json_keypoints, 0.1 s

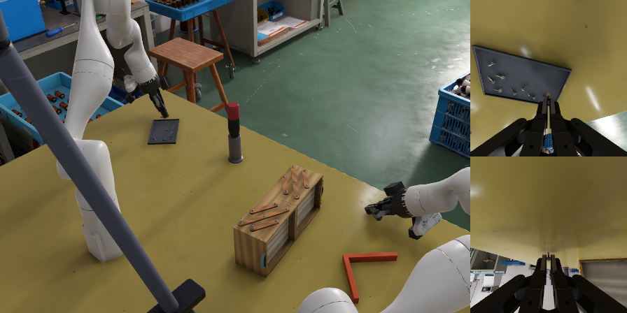R 598 -128 30, 10 73 -67, -99 14 0, 6. L 542 668 58, 23 -15 -96, 53 85 0, 3. Camera -348 -544 945, 57 56 -60, 68 -73 -4
{"right": {"points": [585.7, -216.4, 110.9, 611.0, -130.1, 30.4, 585.4, -126.5, 30.4]}, "left": {"points": [513.8, 686.1, 173.2, 548.0, 677.7, 57.9, 536.0, 658.6, 57.9]}}

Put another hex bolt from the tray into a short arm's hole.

{"right": {"points": [585.6, -216.4, 111.0, 616.0, -130.8, 30.5, 580.3, -125.7, 30.5]}, "left": {"points": [513.7, 686.0, 173.2, 548.3, 678.1, 57.9, 535.7, 658.2, 57.9]}}
